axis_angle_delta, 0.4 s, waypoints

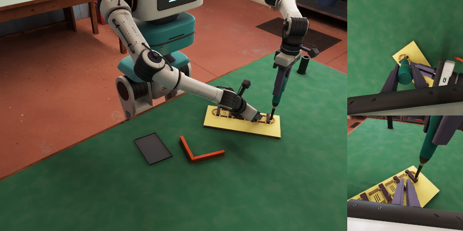R 517 131 42, 7 77 -63, 100 -9 -1, 8. L 558 170 175, 0 -1 -100, 18 -98 1, 35. Base. Camera 1063 -785 854, -59 50 -63, 63 77 1

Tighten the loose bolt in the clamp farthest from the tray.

right position: -0.1 -0.1 -0.4; rotation: -0.99 0.09 0.13 0.5; gripper: 0.9
left position: 0.0 0.0 -0.6; gripper: 2.4
